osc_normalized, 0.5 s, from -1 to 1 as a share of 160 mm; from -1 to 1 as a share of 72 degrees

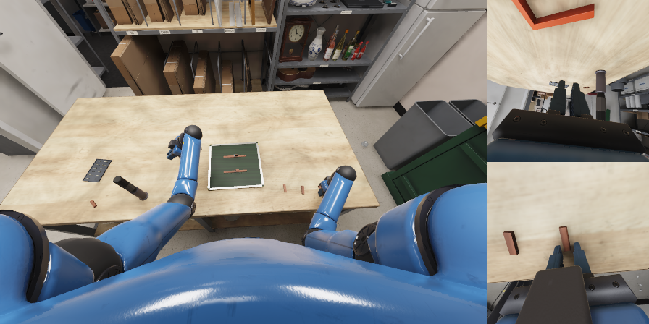R 383 -449 16, 0 0 -100, 7 -100 0, 24. L 579 347 148, -2 71 -70, -100 -2 0, 14. Base. Camera 98 -4 848, 52 -3 -86, -6 -100 0

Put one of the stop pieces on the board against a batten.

[0.000, 0.001, -0.029, 0.002, 0.001, -0.007, 1.00, 0.000, 0.000, 0.000, 0.000, 0.000, 0.000, 0.71, 0.000, 0.000, 0.000]
